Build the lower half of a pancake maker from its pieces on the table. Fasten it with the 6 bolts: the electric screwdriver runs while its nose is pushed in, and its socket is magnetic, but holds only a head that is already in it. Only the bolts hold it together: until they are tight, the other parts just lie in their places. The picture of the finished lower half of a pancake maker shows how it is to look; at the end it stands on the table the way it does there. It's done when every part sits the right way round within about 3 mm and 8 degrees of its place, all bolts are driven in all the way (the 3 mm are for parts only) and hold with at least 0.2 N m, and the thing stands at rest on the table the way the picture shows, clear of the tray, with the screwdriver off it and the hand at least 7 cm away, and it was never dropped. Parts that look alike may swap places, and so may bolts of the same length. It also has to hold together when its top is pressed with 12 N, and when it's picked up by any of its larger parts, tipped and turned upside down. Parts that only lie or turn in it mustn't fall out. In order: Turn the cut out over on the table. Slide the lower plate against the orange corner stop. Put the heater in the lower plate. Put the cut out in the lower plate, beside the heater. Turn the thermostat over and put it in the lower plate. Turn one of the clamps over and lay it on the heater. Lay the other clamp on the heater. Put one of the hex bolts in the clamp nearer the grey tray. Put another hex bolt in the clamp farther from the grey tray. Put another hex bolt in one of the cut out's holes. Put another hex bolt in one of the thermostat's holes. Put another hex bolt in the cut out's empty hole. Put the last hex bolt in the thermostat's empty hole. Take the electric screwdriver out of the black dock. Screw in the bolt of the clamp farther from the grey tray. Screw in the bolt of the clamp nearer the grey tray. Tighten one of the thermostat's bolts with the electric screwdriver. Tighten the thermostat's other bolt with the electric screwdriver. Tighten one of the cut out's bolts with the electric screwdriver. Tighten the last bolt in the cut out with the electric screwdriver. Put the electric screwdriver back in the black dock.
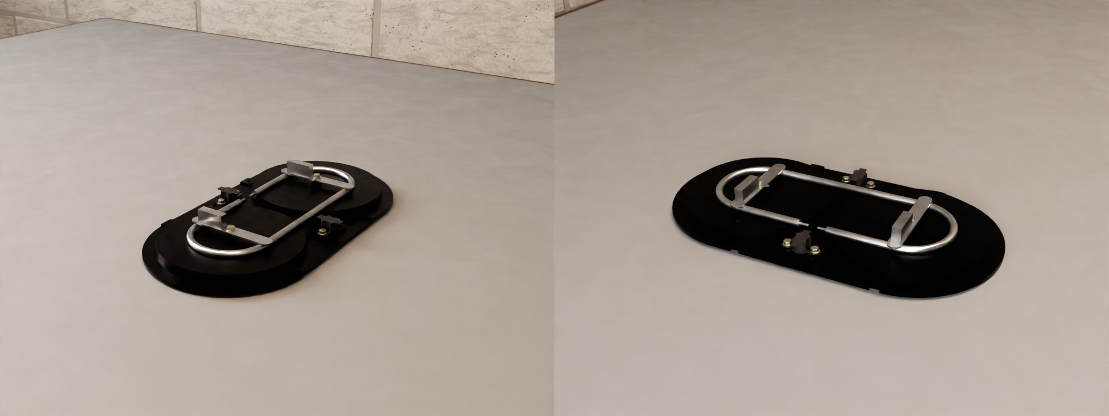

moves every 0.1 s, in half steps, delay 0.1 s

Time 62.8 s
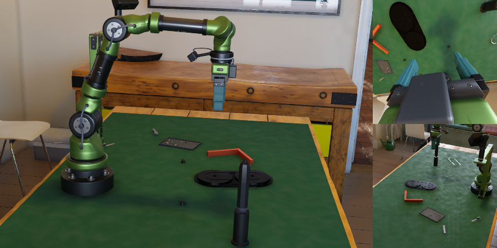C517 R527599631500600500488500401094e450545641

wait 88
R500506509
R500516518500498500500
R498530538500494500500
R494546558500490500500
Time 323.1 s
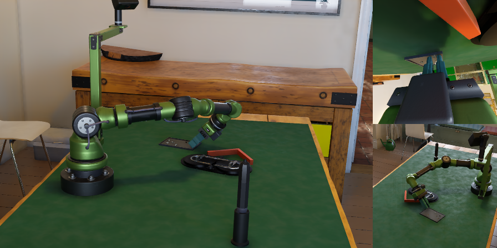C517 R509668741434570527462500408012e498612667

R500500500508500521500
R500500500503500507488
hold
R502500499500500500500
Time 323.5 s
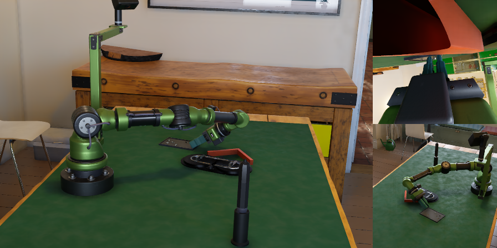C517 R510667741424557531462500407012e497619672

R500500500
hold
hold
hold
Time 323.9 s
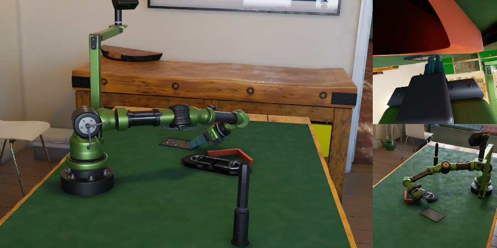C517 R510667741424557531462500407006e497620672

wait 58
R500496500
R500490500
R501478497497500499500
R502466495495502498500
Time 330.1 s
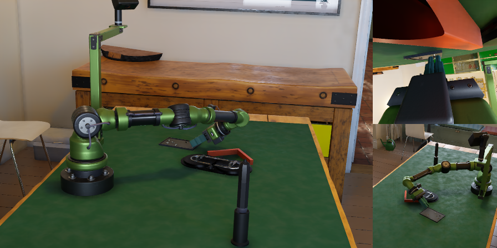C517 R510666741424557531462500407006e497619672

R504462489486508498500
R503464483475516494500e510456460
R504472471464526490500
R507484463454536486500
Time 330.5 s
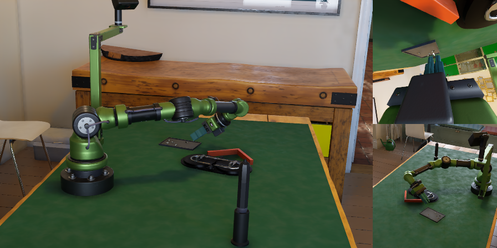C517 R510658738429564529454489412006e498611667

R509496458448544485500
R510500455448548483500
R511502453449552480500
R511504453452554478500e483436464
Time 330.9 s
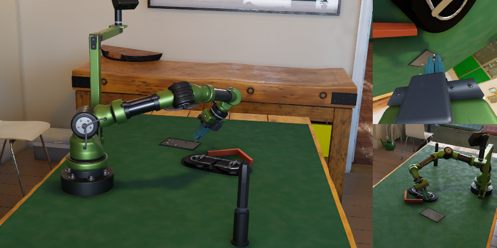C517 R512657729446582522427468440006e498597656

R511504453457556478500
R513502452460558477500
R512504450464562475500
R512506450468562473500
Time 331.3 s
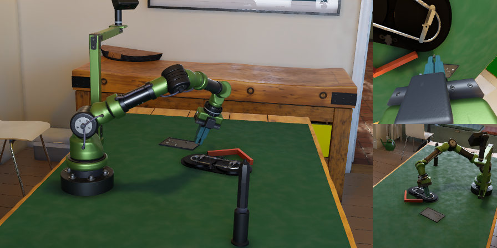C517 R515658719469594512405471486006e493583650

R512508450474560473500e466446489
R512508455478556473500
R509510463484546476500
R505512473490534483500
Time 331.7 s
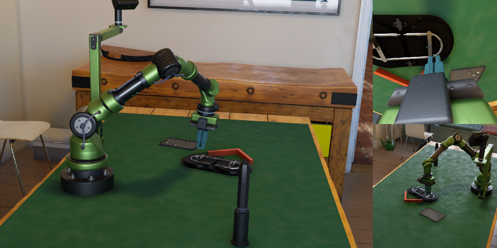C517 R517660709493600503405492530006e486571647

R504512485493522490500
R504510494497510495500
R501506497
hold
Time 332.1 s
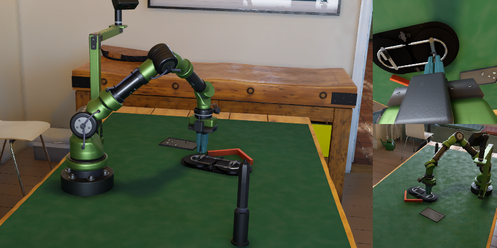C517 R518663706500600499410500543006e483567648

hold
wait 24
R500502500
R500506500
R500508500
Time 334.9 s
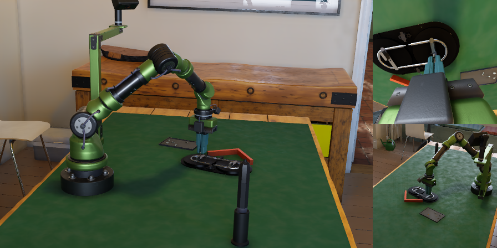C517 R518663706500600500410500543006e483567648

R500510500e508508498
R500510500
R500508500
R498506501
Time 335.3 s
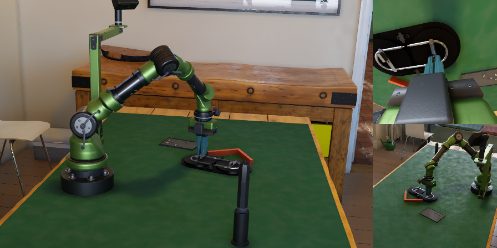C517 R518665706500600500410500543006e484569648

R498508501
hold
R499504498
hold
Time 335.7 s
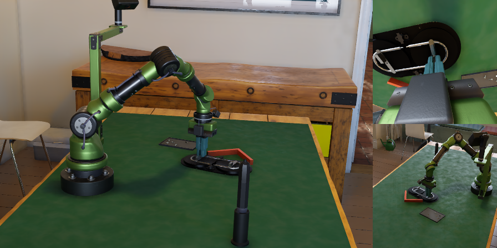C517 R518666706500600499410500543006e485569648

hold
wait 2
R501500502500500500514
R501500502500500500505
R500500500
